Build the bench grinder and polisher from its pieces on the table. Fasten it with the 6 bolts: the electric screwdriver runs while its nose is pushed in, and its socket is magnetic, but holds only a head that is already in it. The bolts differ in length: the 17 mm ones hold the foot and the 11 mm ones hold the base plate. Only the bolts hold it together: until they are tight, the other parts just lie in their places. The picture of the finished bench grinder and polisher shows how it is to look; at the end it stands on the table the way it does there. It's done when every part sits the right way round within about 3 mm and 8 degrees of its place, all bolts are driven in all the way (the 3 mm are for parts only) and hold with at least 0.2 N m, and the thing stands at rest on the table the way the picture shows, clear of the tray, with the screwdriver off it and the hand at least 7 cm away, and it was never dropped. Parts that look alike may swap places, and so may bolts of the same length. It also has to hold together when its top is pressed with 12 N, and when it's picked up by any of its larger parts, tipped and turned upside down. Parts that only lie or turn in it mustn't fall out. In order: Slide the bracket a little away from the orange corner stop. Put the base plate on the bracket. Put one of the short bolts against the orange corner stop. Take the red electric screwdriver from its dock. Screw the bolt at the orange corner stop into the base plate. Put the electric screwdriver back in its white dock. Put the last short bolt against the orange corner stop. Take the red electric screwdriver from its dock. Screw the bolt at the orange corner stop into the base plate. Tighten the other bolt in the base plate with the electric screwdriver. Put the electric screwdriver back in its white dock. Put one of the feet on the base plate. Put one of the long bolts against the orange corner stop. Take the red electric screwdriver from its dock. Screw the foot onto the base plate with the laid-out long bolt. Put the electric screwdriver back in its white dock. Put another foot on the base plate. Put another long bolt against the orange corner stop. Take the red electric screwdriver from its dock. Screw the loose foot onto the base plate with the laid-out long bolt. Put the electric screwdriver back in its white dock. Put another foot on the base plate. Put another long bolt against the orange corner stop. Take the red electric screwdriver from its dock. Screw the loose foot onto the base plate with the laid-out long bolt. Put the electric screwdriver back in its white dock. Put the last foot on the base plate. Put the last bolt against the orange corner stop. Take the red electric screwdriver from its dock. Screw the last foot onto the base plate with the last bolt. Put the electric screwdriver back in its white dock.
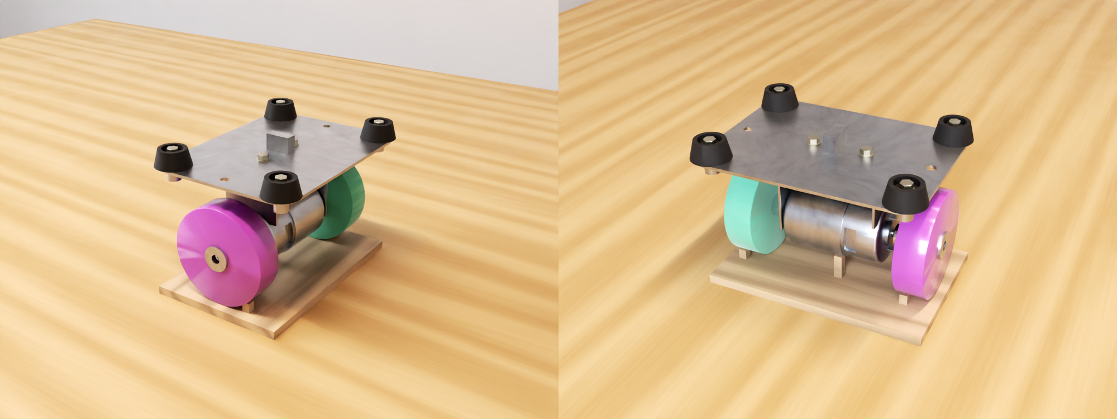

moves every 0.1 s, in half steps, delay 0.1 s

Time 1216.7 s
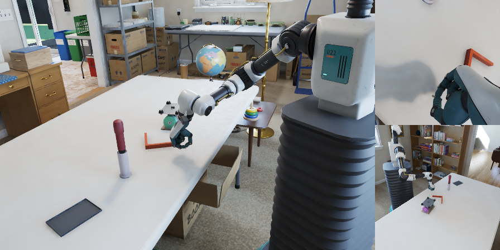C525 R491661535539592505409537520000t518539606i519553608m507545563r490543556l478542551e560598576

R492496529508534510500
R492496529508536512500
R492496529508534512500
R492496529508534512500
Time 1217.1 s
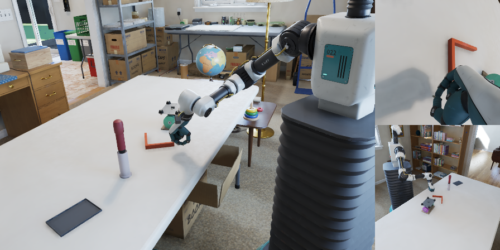C525 R489661541532595501415528545000t518539606i519553608m507545563r490543556l478542551e560597577

R490496529508534512500
R492496531507534514500
R492494531507532514500
R492494531507532516500
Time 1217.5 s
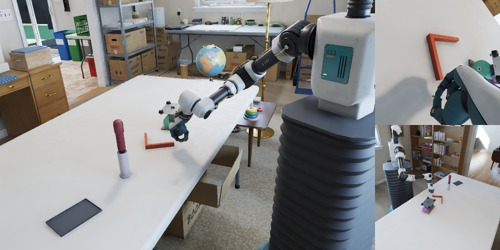C525 R487661547523597499427518566000t518539606i519553608m507545563r490543556l478542551e561597578

R494494531507532516500
R496494532507532516500
R494492531507532518500
R494492531507530518500
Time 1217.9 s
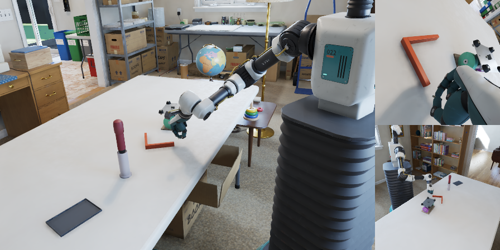C525 R485660554510599499443507582000t517539606i519553608m507545563r490543556l478542551e562597579

R496494528505526515500
R498494522505522513500
R497494516504516511500
R498494510503510507500
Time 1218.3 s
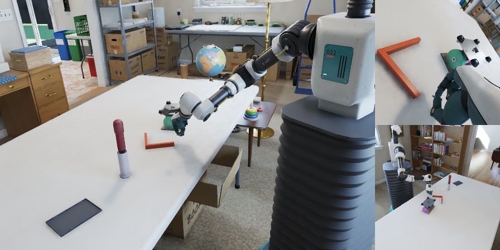C525 R483659560500600501457499590000t517539606i519553608m507545563r490543556l478542551e562597579

hold
hold
hold
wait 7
R498502500
